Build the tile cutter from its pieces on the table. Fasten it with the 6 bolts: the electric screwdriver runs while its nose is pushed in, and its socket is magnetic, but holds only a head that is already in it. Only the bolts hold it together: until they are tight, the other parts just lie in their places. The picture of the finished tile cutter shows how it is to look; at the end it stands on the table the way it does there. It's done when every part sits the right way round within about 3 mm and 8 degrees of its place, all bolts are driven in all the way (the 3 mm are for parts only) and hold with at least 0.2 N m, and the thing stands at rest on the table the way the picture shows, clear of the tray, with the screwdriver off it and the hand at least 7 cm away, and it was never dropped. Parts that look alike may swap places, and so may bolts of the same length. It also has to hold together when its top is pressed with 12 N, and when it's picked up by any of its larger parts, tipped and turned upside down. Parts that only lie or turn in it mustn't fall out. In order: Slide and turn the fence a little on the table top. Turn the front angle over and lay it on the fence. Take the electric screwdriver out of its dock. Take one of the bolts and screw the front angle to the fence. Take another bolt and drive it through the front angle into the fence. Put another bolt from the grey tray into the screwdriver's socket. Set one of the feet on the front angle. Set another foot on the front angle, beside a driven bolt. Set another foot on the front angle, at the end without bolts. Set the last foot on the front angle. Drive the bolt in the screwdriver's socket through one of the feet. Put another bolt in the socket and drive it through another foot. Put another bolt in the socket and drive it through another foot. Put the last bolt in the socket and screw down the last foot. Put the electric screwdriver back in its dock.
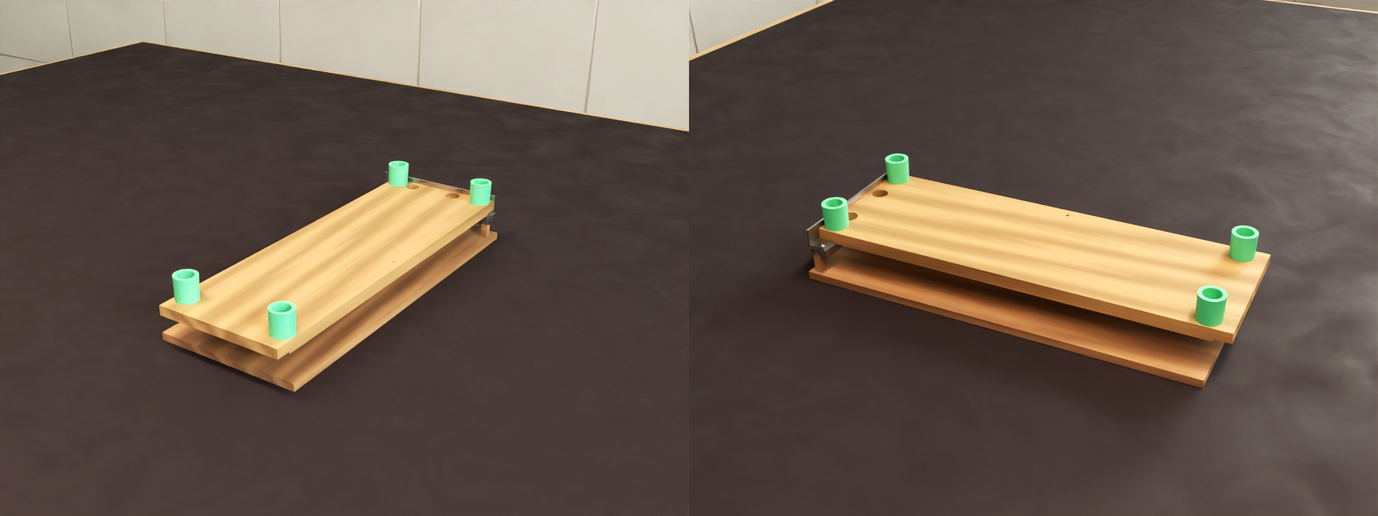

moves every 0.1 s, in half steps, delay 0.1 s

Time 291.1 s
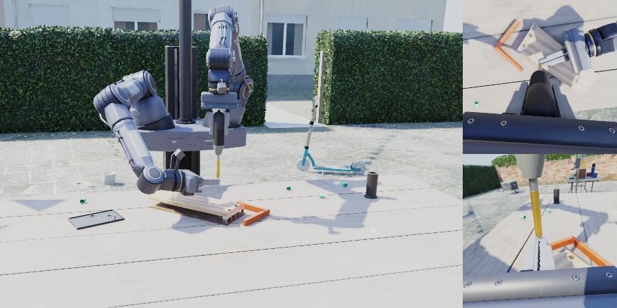C513 R490606606586515549549500413001e402544622 L490567606501600500400501505036e490475678

L501498503500538500500
L503496504500538500500
L503496504500536500500
L503496504500536500500
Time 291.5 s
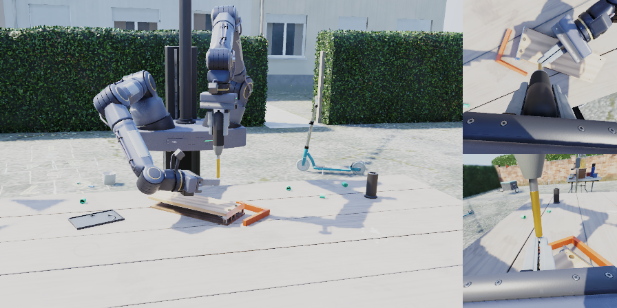C513 R490606606586515549549500413001e402544622 L490567606500600499406500533036e494474677

L503496504500538500500
L503496502500538500500
L502498501501536498500
L502498501501538498500
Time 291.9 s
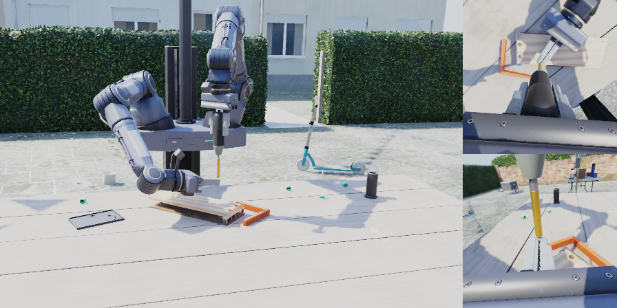C513 R490606606586515549549500413002e402544622 L490567606500600500419500558036e497474677

L501498503500538500500
L501496503500538500500
L501496503
L502496501500498500500
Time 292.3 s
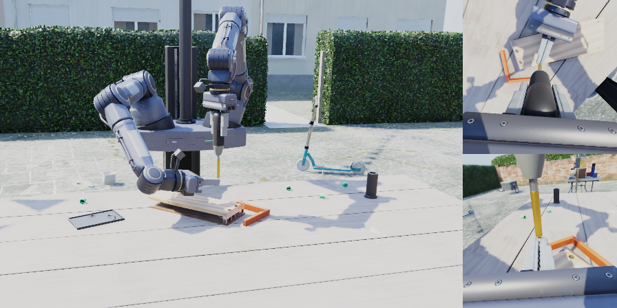C513 R490606606586515549549500413001e402544622 L490567606500600500435500576036e499474676

L502496501500490500500
hold
hold
L501496503498500499500
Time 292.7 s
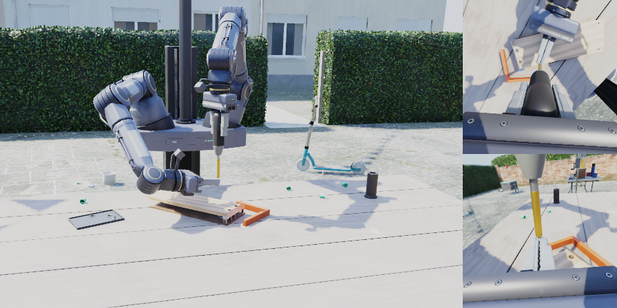C513 R490606606586515549549500413001e402544622 L490567605500600500432500574036e499474676

hold
hold
hold
hold
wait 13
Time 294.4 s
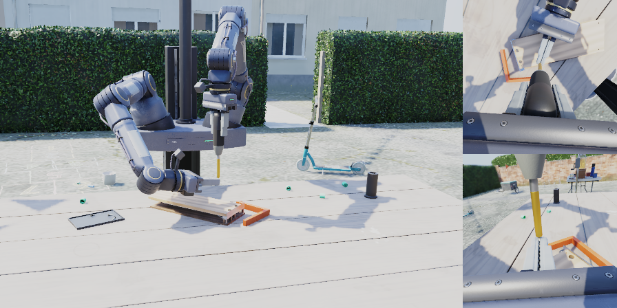C513 R490606606586515549549500413001e402544622 L490567605500600500432500574036e499474676

hold
hold
hold
hold
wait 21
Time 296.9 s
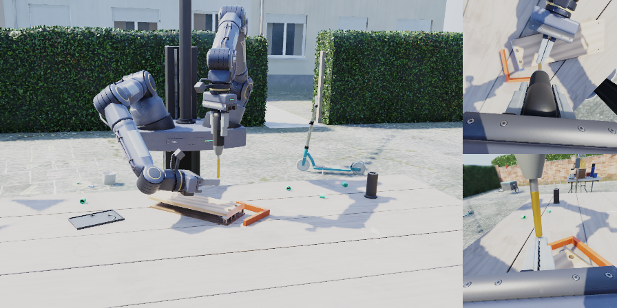C513 R490606606586515549549500413001e402544622 L490567605500600500432500574036e499474676

hold
hold
hold
hold
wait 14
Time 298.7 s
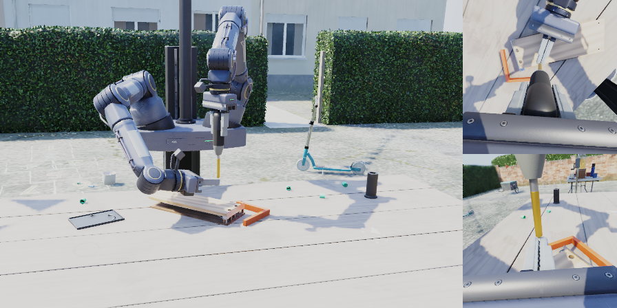C513 R490606606586515549549500413001e402544622 L490567605500600500432500574036e499474676

hold
hold
hold
hold
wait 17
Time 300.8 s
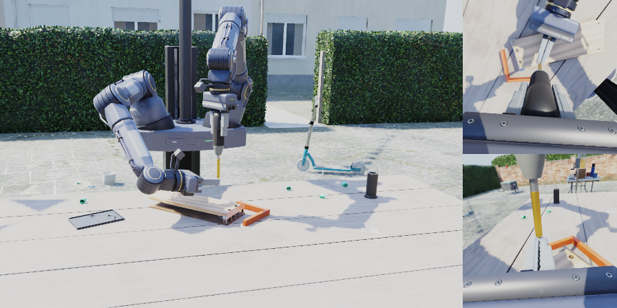C513 R490606606586515549549500413001e402544622 L490567605500600500432500574036e499474676

hold
hold
hold
hold
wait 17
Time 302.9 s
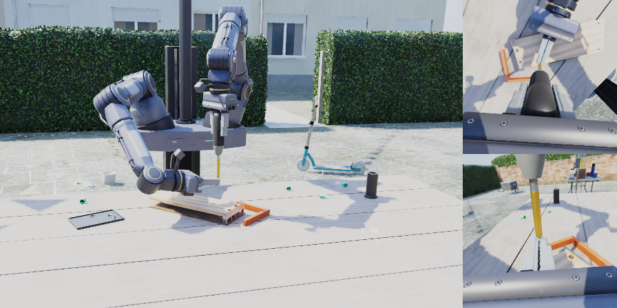C513 R490606606586515549549500413001e402544622 L490567605500600500432500574036e499474676

hold
hold
hold
hold
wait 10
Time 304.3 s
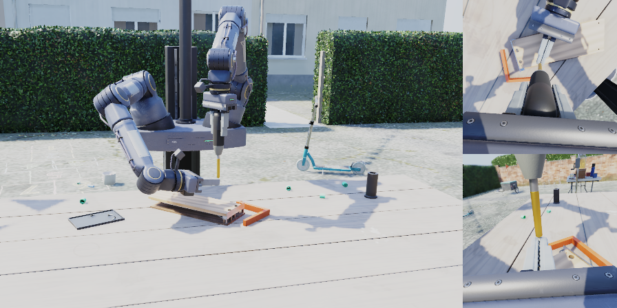C513 R490606606586515549549500413001e402544622 L490567605500600500432500574036e499474676

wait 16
R501500503500500500515
R501500503500500500511
hold
hold
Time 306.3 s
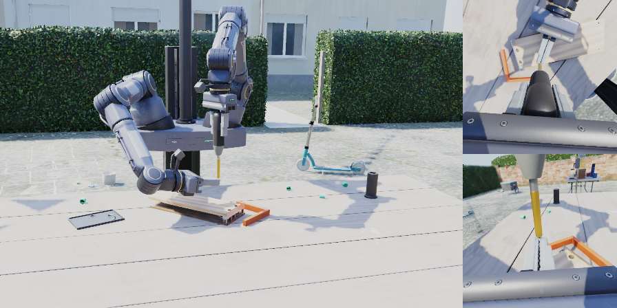C513 R490606606586515549549500413001e403544622 L490567605500600500432500574036e499474676

R499498502 L501496503498500499500
hold
hold
R491496495 L501490503
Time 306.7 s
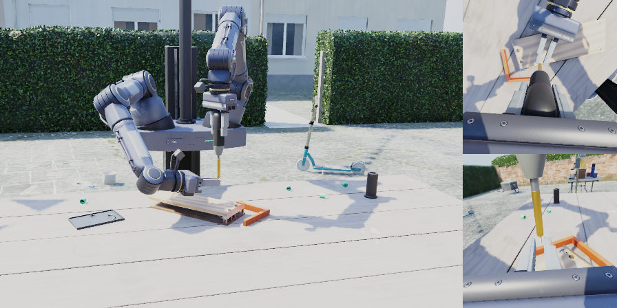C513 R490606606586515549549500413012e402544622 L491567605500600499432501574036e499474677

R479494488 L503486506502500501500
R462492481499500502500 L515488513e503494506
R447490480503500506506 L530492524
R436494487513500519500 L540492534
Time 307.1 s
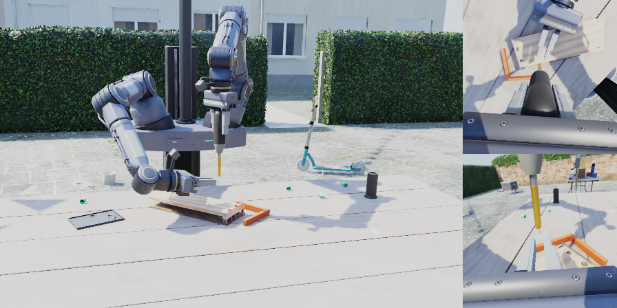C513 R484605602586516549549501413012e399542622 L493565607500600500432500574036e500472679

R431500500522498531505 L549492544
R430504511527498538500 L554492547
R429506515530500544500 L558492548
R430506518529502546500 L555492549
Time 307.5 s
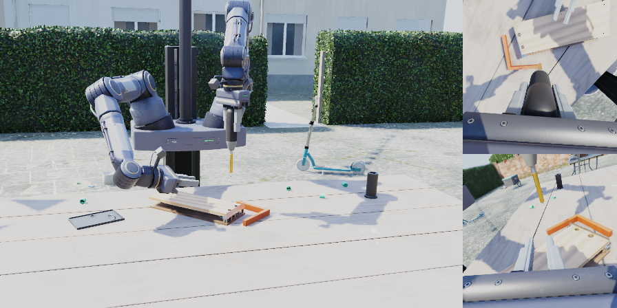C513 R468605602581527553546528416017e395534622 L504564616500600500432500574036e507467686

R428506517526504547506 L554492551
R428506517525504546500 L551492552
R427510516524506548508 L552492550
R425510515524508548500 L554492547
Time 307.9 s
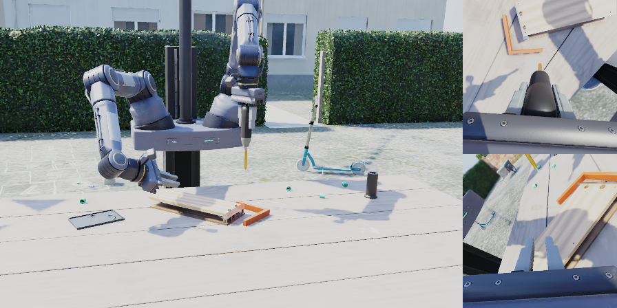C513 R453607606571541558528558424017e394524623 L516563626500600500432500574036e515463694

R420508515521510548500 L557494546
R421508513521512548500 L560494545
R428510514519512547503 L558492544e520492530
R428512517516514548500 L555490545
